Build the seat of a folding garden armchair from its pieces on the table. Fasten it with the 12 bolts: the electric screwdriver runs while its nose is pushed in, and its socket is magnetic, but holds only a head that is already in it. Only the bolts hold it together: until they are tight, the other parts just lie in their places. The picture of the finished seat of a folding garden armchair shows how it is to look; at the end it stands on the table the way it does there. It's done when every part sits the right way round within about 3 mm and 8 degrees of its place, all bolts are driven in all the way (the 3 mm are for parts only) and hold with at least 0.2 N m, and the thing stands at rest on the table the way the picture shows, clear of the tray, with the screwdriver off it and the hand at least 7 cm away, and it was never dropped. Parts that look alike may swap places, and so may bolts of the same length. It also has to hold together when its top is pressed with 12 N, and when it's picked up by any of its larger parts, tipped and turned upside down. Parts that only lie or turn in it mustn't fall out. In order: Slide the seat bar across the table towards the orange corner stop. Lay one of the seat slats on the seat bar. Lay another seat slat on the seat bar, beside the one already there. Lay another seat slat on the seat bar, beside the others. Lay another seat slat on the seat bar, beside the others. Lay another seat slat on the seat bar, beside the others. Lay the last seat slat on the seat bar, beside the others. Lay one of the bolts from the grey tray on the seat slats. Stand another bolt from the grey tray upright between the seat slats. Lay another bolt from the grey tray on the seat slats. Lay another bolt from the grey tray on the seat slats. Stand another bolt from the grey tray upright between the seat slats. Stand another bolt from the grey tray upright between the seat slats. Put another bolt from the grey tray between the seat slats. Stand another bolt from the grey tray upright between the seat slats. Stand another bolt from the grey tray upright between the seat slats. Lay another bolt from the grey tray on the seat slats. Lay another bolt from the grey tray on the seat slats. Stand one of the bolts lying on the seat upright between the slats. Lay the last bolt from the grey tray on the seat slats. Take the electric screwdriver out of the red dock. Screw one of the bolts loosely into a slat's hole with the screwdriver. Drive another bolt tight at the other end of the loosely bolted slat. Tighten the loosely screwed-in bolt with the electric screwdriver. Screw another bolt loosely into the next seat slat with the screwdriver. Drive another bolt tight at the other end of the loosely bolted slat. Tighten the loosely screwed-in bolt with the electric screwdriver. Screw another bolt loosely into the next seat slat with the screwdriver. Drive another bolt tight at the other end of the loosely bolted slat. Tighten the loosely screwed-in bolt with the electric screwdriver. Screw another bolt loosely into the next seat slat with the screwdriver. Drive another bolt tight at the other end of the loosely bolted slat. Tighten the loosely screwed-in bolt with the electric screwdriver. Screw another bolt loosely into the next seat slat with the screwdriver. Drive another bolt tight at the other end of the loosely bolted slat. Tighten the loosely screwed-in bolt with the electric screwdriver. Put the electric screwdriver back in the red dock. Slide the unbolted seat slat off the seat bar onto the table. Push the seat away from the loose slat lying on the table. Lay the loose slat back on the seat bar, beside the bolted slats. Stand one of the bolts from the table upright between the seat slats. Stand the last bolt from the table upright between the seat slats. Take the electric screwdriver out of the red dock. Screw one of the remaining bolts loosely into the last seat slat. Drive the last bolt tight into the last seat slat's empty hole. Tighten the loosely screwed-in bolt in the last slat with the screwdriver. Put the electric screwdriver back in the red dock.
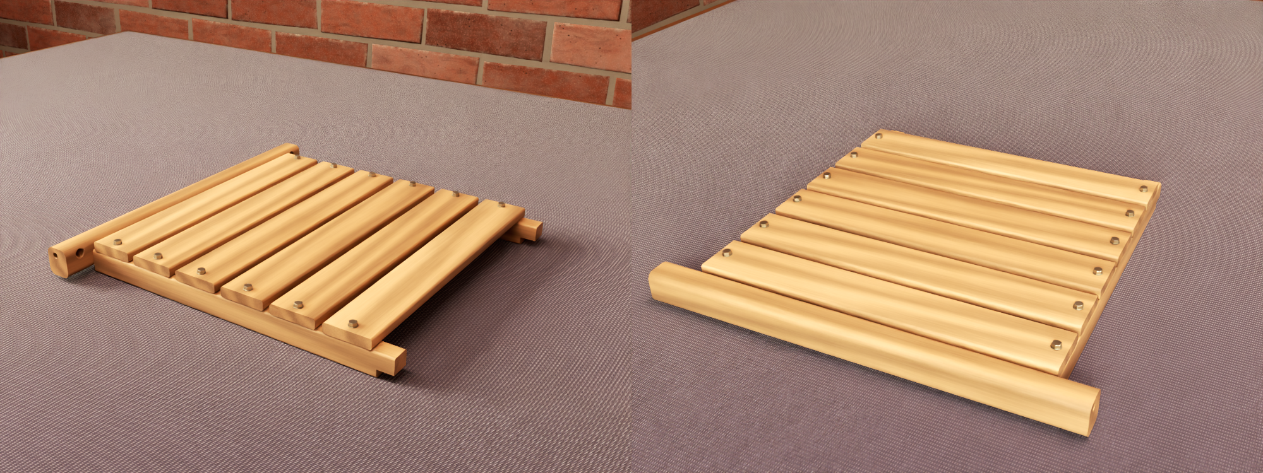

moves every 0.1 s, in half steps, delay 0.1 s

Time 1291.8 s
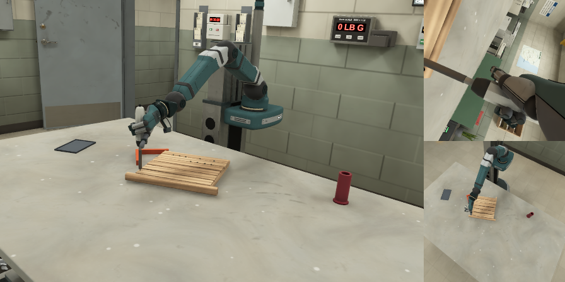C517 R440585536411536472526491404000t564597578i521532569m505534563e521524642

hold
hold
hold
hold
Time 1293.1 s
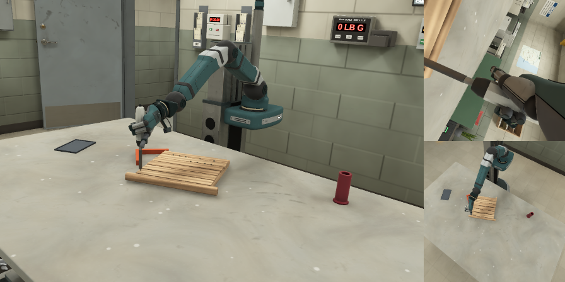C517 R440585536411535472526491404000t564597578i521532569m505534563e522524643

R502500502
hold
hold
R502500500
hold
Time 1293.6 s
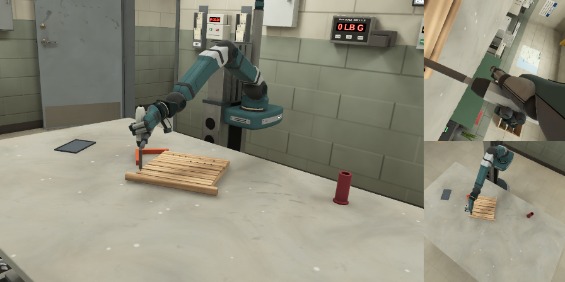C517 R440585537411535472526491404000t564597578i521532569m505534563e522523643

hold
hold
hold
hold
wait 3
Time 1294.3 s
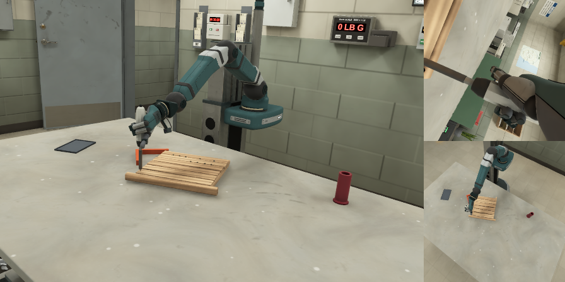C517 R440585537411535472526491404000t564597578i521532569m505534563e522523643

hold
hold
hold
hold
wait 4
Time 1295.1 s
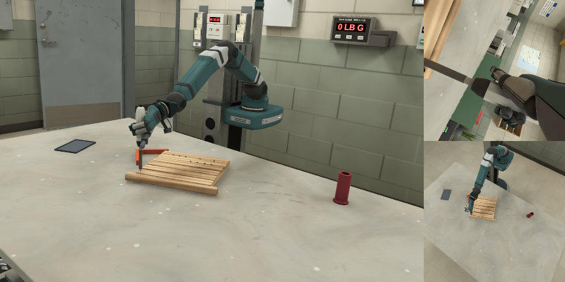C517 R440585537411535472526491404000t564597578i521532569m505534563e522523643

hold
hold
hold
hold
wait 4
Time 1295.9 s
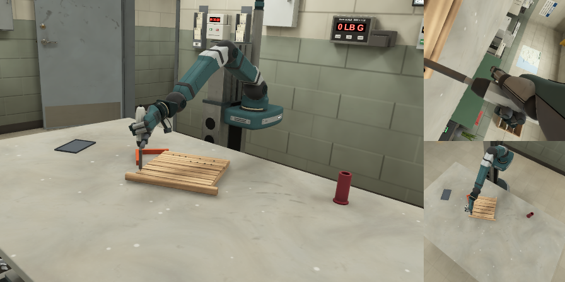C517 R440585537411535472526491404000t564597578i521532569m505534563e522523643

hold
hold
hold
hold
hold
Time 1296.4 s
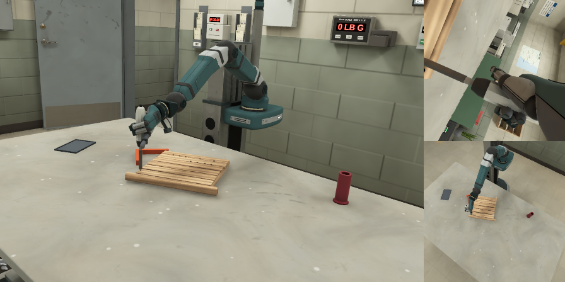C517 R440585537411535472526491404000t564597578i521532569m505534563e522523643

hold
hold
hold
hold
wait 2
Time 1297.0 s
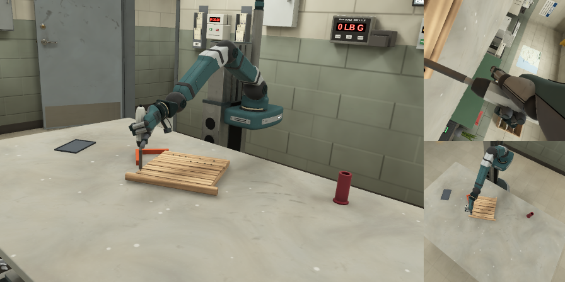C517 R440585537411535472526491404000t564597578i521532569m505534563e522523643

hold
hold
hold
hold
hold
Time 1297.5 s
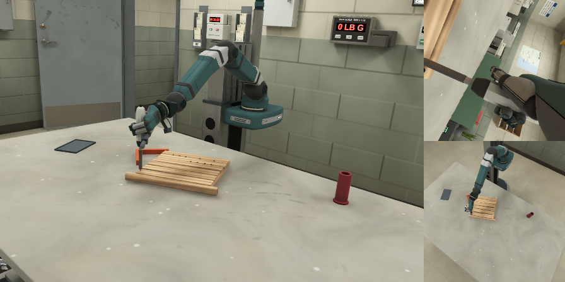C517 R440585537411535472526491404000t564597578i521532569m505534563e522523643

hold
hold
hold
hold
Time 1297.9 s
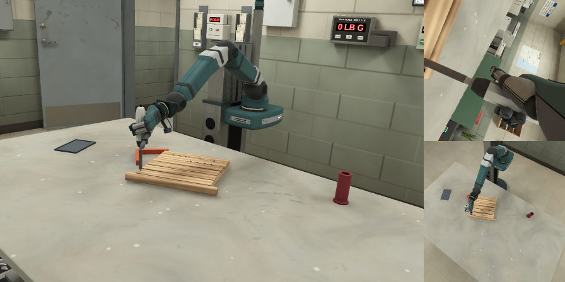C517 R440585537411535472526491404000t564597578i521532569m505534563e522523643

hold
R500502500
R502504500
R502508500
R502510500
R500512500
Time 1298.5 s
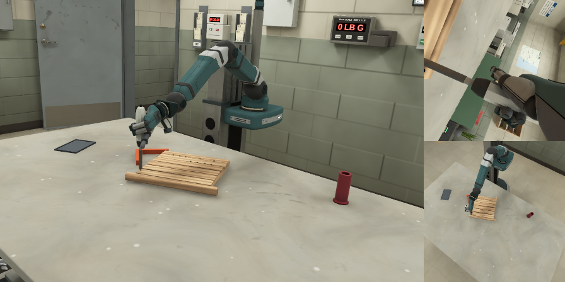C517 R440586537411535472526490404000t564597578i521532569m505534562e522524642

hold
R500508500
hold
hold
